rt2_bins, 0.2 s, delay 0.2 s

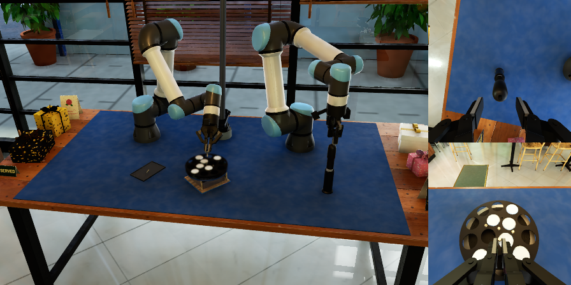R 378 2 907, 67 0 -74, -1 -100 0, 6. L 449 542 1036, -1 -1 -100, -97 -26 1, 55. Camera 2000 385 1867, -85 -19 -49, -19 98 -4

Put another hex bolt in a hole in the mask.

0 128 128 126 128 128 128 254 128 128 128 128 128 128 91
